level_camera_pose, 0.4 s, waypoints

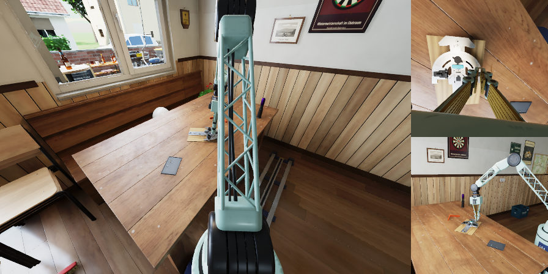R 64 598 888, -11 98 -15, -10 -16 -98, 6. Base. Head -56 37. Camera 1456, 0 60 80, 100 0 0
R516650472489598485490484402006 B500500500 E500500

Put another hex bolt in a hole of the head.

R529655487499600500466499406006
